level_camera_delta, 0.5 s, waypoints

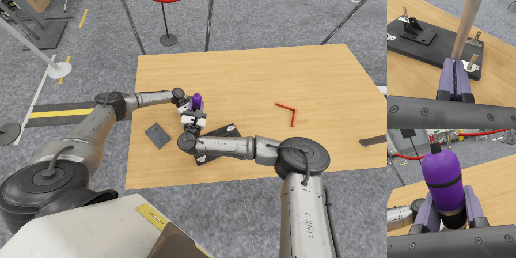R 13 472 297, 17 -1 99, 99 0 -17, 36. L 5 653 305, 57 23 -78, -81 0 -59, 2. Base. Head 34 68. Camera 1506, 0 93 37, 100 0 0

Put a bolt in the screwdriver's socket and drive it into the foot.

R500501501500457500465 L501499500500500500498 B500500500
